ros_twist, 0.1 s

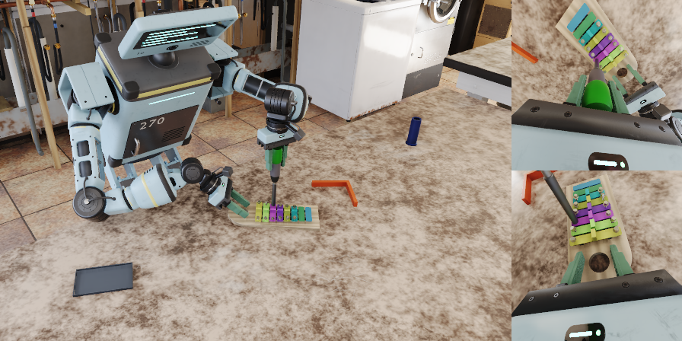R 527 40 27, 51 58 -63, 76 -66 0, 48. L 559 131 175, -1 0 -100, -12 -99 0, 38. Base. Camera 1486 -697 915, -66 54 -53, 62 79 3

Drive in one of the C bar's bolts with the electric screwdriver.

right_twist: {linear: {x: 0.000, y: 0.000, z: 0.000}, angular: {x: 0.00, y: 0.00, z: 0.00}}
right_gripper: {position: 0.048}
left_twist: {linear: {x: 0.000, y: 0.000, z: 0.000}, angular: {x: 0.00, y: 0.00, z: 0.00}}
left_gripper: {position: 0.028}
cmd_vel: {linear: {x: 0.000, y: 0.000}, angular: {z: 0.00}}
